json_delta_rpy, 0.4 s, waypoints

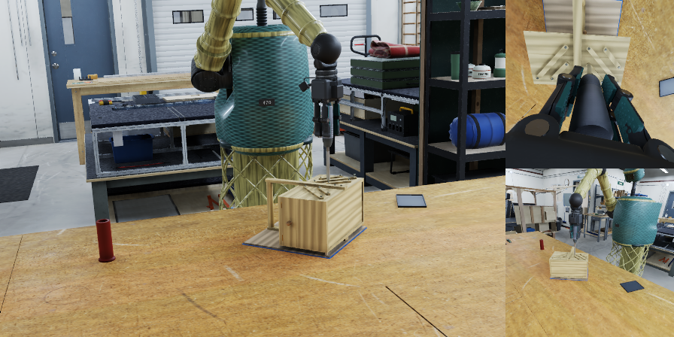R 750 150 325, 0 0 -100, -69 72 0, 32. Base. Camera 2517 -99 626, -97 1 -22, 3 100 -5

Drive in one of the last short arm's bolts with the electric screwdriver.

{"arm": {"position": {"x": 0.1, "y": 0.2, "z": -1.1}, "rotation": {"roll": 0.1, "pitch": 0.1, "yaw": 0.0}, "grip": 0.20}}
